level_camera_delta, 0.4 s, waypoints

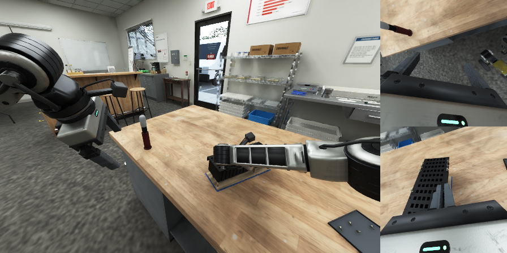R 260 357 417, 75 46 48, 56 -5 -82, 6. L -198 192 275, 11 91 41, 31 36 -88, 108. Base. Camera 481, 0 45 89, 100 0 0

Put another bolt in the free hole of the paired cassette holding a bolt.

R500500500500500500515 L500500500 B500500500
